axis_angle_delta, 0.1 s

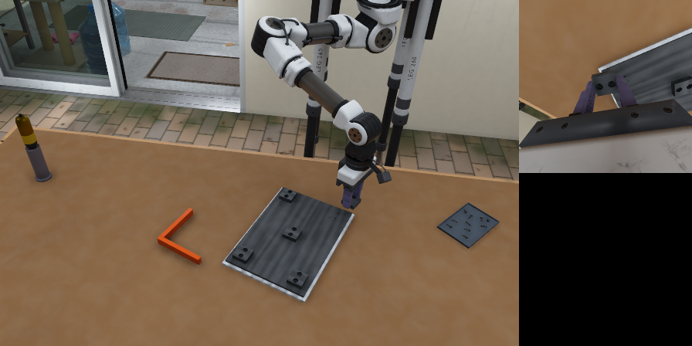R 694 -17 830, 0 1 -100, 86 -50 -1, 37. Base. Camera 1622 -109 1671, -76 -13 -64, -17 98 1

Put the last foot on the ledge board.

position: 1.4 -2.7 -1.6; rotation: 0.01 -0.05 1.00 9.5; gripper: 0.0
base: 0.0 0.0 0.0
